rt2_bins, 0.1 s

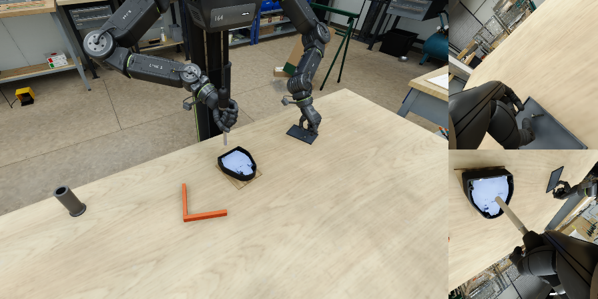R 509 -241 211, 94 -28 -20, 17 88 -44, 0, tips 34 50 87, 16 29 62, 5 29 61, -8 26 59, -19 28 55. L 494 139 24, 1 -1 -100, -99 -14 -1, 7, tips 15 -25 91, 15 -54 92, 5 -37 62, -8 -34 55, -18 -33 50. Base. Camera 947 -495 617, -63 34 -70, 49 87 -1

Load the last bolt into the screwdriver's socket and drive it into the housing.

0 128 128 128 128 128 128 255 128 128 128 128 128 128 128 128 128 128 128 128 128 128 128 128 128 128 128 128 128 232 128 128 128 128 128 128 128 128 128 128 128 128 128 128 128 128 128 128
